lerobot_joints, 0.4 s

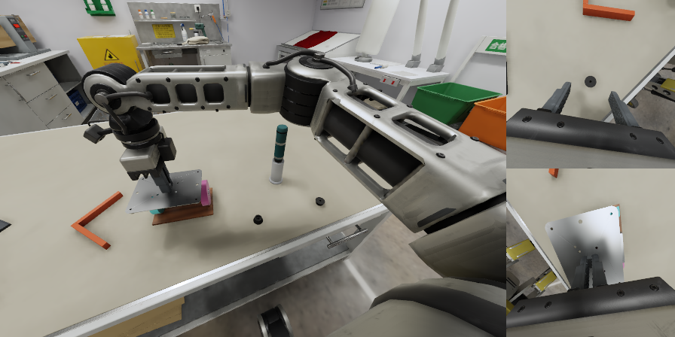R joints 98 1 -91 76 -82 91 -6, 439 65 141, -1 0 -100, 99 -16 -1, 8. L joints 89 102 -99 100 -66 66 -64, 348 468 68, 28 -39 -88, -81 -58 0, 70. Torso joints 309. Base. Head -21 42. Camera 119 -30 430, 70 -26 -67, -35 -94 0
{"right_j1.pos": 98.0, "right_j2.pos": 1.0, "right_j3.pos": -91.5, "right_j4.pos": 75.9, "right_j5.pos": -81.7, "right_j6.pos": 90.9, "right_j7.pos": -5.9, "right_grip.pos": 7, "left_j1.pos": 89.2, "left_j2.pos": 102.0, "left_j3.pos": -99.0, "left_j4.pos": 99.7, "left_j5.pos": -65.9, "left_j6.pos": 66.2, "left_j7.pos": -64.2, "left_grip.pos": 64, "t1.pos": 309.4, "forward.pos": 0.0, "left.pos": 0.0, "turn_left.pos": 0.0, "pan.pos": -20.7, "tilt.pos": 41.7}

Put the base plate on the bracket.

{"right_j1.pos": 96.1, "right_j2.pos": 0.5, "right_j3.pos": -92.6, "right_j4.pos": 66.6, "right_j5.pos": -83.3, "right_j6.pos": 90.1, "right_j7.pos": -15.6, "right_grip.pos": 7, "left_j1.pos": 89.2, "left_j2.pos": 102.0, "left_j3.pos": -99.0, "left_j4.pos": 99.7, "left_j5.pos": -65.8, "left_j6.pos": 66.2, "left_j7.pos": -64.2, "left_grip.pos": 64, "t1.pos": 309.5, "forward.pos": 0.0, "left.pos": 0.0, "turn_left.pos": 0.0, "pan.pos": -20.6, "tilt.pos": 41.7}
